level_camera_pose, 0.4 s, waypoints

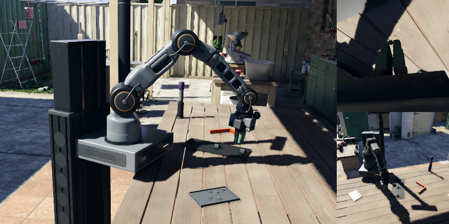R 312 461 1376, -9 100 3, 79 9 -61, 6. Base. Camera 571, 1 25 97, 100 -3 0
R578615594491600503579509439006 B500500500

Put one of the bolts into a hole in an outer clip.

R584624612512597521588499453000
